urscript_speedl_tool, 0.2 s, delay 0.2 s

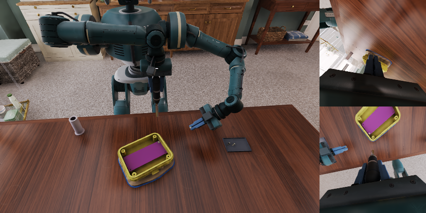R -15 415 550, 0 100 1, -100 0 -8, 30. L 154 620 522, -76 65 -6, 36 34 -87, 3. Base. Camera 1462, 0 68 73, 100 0 0

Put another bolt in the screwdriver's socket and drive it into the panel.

speedl(in_tool([0.000, 0.000, 0.000, 0.00, 0.00, 0.00]), a=5) # right
rq_move(255) # right
speedl(in_tool([-0.092, -0.091, 0.142, 0.16, -0.72, 0.65]), a=5) # left
rq_move(255) # left
set_base([0.000, 0.000, 0.00])
